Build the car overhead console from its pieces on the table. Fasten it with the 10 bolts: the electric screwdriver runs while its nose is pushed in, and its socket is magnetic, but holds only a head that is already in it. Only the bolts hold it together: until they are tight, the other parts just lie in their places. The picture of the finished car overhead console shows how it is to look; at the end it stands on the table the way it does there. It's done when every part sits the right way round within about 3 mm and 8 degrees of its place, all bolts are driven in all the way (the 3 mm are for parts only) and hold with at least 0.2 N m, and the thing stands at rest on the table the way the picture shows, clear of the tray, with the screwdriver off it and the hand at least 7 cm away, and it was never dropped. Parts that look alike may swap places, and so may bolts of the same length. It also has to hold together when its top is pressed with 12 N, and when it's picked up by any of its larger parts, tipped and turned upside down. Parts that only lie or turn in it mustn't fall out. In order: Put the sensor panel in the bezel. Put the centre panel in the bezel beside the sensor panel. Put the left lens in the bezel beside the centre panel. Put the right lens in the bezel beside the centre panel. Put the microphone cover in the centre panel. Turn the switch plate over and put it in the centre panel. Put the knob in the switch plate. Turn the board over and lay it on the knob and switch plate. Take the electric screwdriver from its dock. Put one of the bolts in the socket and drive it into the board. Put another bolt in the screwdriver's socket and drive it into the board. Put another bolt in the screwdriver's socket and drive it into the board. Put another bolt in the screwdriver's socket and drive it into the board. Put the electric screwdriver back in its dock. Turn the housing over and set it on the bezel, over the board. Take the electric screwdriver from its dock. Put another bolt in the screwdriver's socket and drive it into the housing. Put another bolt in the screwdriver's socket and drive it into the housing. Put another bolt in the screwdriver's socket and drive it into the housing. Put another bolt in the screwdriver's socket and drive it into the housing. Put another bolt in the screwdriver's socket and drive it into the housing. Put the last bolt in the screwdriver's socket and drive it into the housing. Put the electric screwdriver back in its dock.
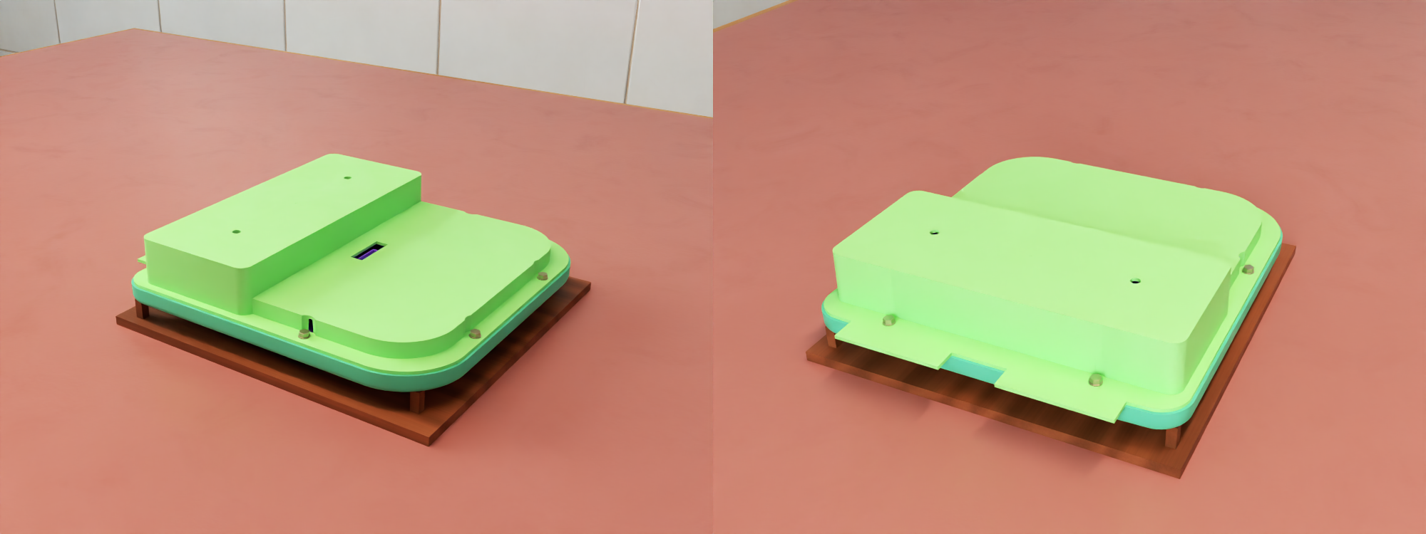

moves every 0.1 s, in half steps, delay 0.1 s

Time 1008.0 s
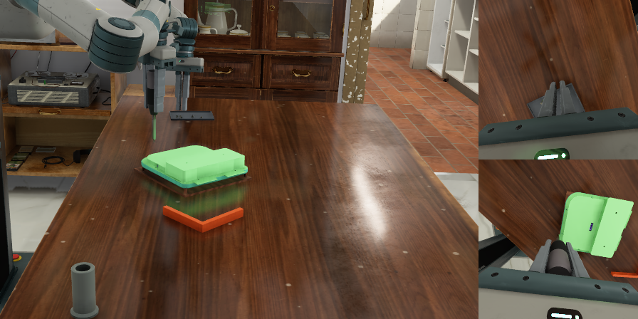C520 R446625693498600501566502425035e436566609 L457654806499599484401502516009e407567882

R499520498 L495516564526504497500
R500508500 L495520528
R499504498 L497514511506502500500
L499508502
R498500499 L498504501
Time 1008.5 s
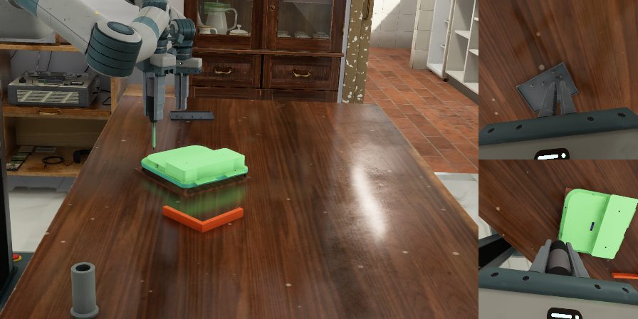C520 R447629692498600500566501425035e435568609 L456657818500600499402500519009e406564883

R498500499 L498502499
hold
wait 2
L499498498
hold
hold
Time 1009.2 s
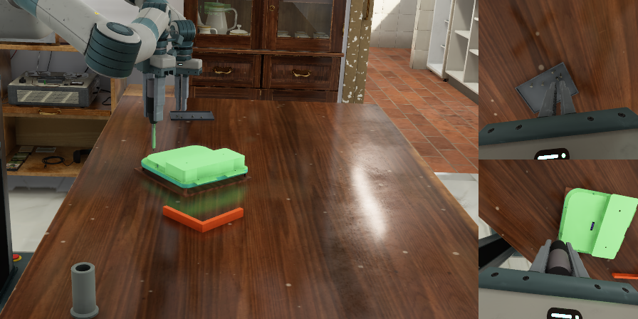C520 R447630692498600500566501425035e435568609 L456658818499600499402500519009e407565883

hold
L498498499
hold
hold
hold
hold
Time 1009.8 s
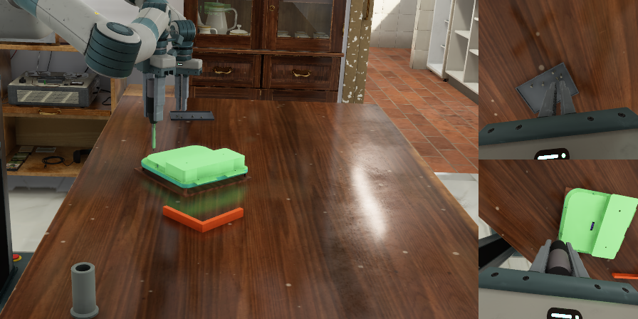C520 R447630692498600500566501425035e435568609 L456658818500600499402500519009e407565883

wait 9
R500498500
R503500497
R505504496
R505504495
R505504495
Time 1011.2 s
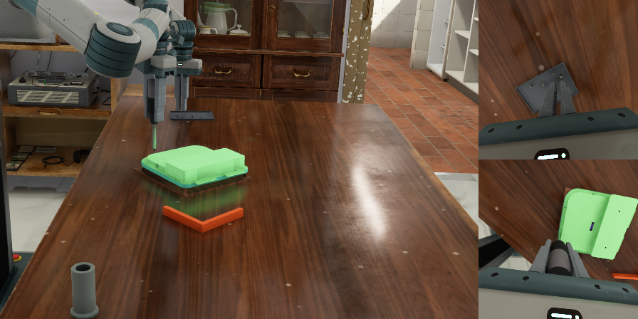C520 R447630692498600500566501425035e434568609 L456658818500600499402500519009e407565883

R505504496
R503504497
R501506498
R499504498
R500504500
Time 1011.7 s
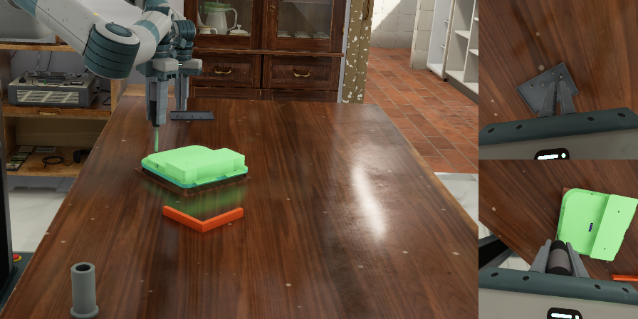C520 R448632691498600500566501425035e434569608 L456658818500600499402500519009e407565883

hold
R498502501
hold
R498500499
R498500499
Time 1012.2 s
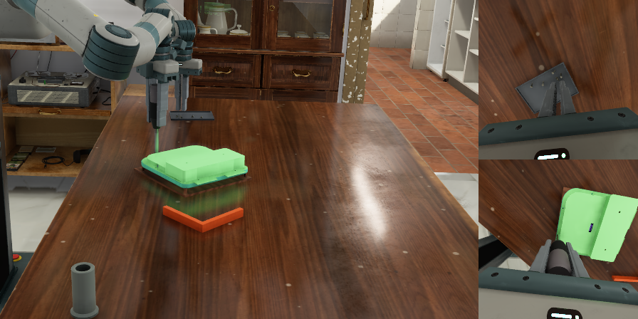C520 R449633691498600500566501425035e434570608 L456658818500600499402500519009e407565883

R498502499
hold
R498500499
hold
hold
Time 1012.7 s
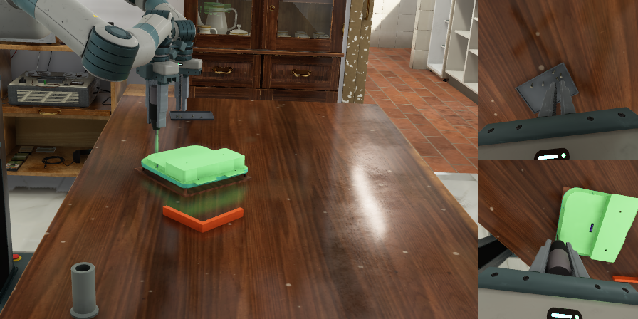C520 R449634691498600500566501425035e433570608 L456658818500600499402500519009e407565883

R498498499
hold
R498500499
hold
R498496499
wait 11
R498498499498500501500
R498502499
R498506499
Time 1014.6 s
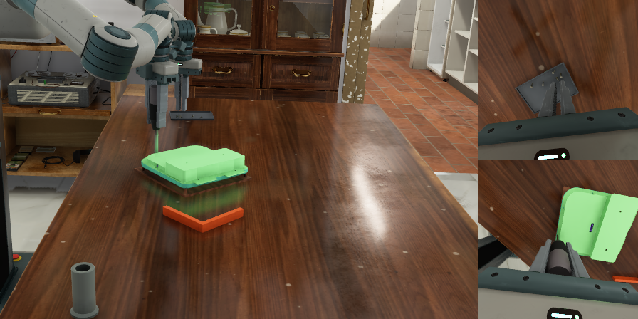C520 R448634691498600500566501425035e433570608 L456658818500600499402500519009e407565883

R498510499
R498512499
R497508497
hold
hold
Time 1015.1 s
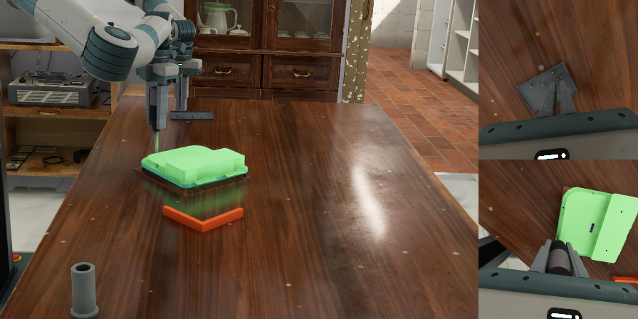C520 R449635691498600500566501425035e433571609 L456658818500600499402500519009e407565883

R497506497
hold
hold
hold
hold
